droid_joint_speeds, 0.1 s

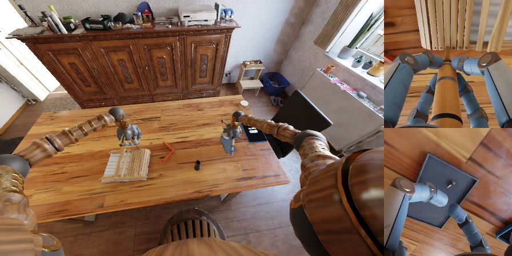R joints 56 62 -109 72 67 -65 128, 680 -409 34, -1 0 -100, -20 -98 0, 8, tips 0 -14 163, 146 0 157, 0 14 163, -144 0 160. L joints 56 70 -105 94 68 -77 -7, 673 319 177, 1 0 -100, -64 77 -1, 24, tips 0 21 178, 23 -1 179, 0 -22 178, -20 1 178. Torso joints 513. Base. Camera 112 -11 991, 61 -9 -79, -14 -99 0

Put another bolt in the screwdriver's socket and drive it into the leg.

[0.00, 0.00, 0.00, 0.00, 0.00, 0.00, 0.00, 0.96, 0.000, 0.000, 0.000, 0.000, 0.000, 0.000, 0.000, 0.000, 0.000, 0.000, 0.000, 0.000, 0.00, 0.00, 0.00, 0.00, 0.00, 0.00, 0.00, 0.95, 0.000, 0.000, 0.000, 0.000, 0.000, 0.000, 0.000, 0.000, 0.000, 0.000, 0.000, 0.000, 0.000, 0.000, 0.000, 0.00]
